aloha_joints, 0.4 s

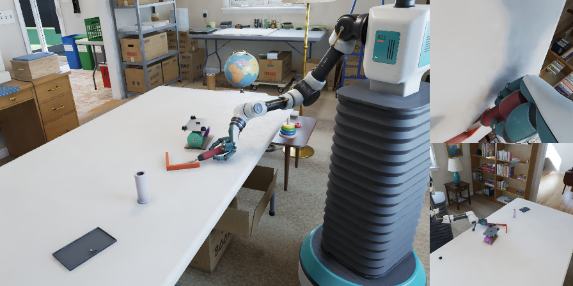R joints 6 29 89 54 -42 -143, 555 -393 36, 93 -27 -26, 6 80 -59, 23, tips 16 29 124, 23 66 125, 7 67 125, -10 43 56, -22 42 51. Torso joints 357. Base. Camera 1280 654 682, -52 -74 -43, -81 59 -4
[0.098, 0.501, 1.550, 0.936, -0.724, -2.502, 0.24, 0.016, 0.029, 0.124, 0.023, 0.066, 0.125, 0.007, 0.067, 0.125, -0.010, 0.043, 0.056, -0.022, 0.042, 0.051, 0.357, 0.000, 0.000, 0.000]

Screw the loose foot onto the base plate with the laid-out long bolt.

[0.113, 0.501, 1.544, 0.953, -0.742, -2.508, 0.08, 0.016, 0.045, 0.119, 0.022, 0.057, 0.122, 0.006, 0.057, 0.122, -0.010, 0.042, 0.056, -0.021, 0.042, 0.051, 0.357, 0.000, 0.000, 0.000]
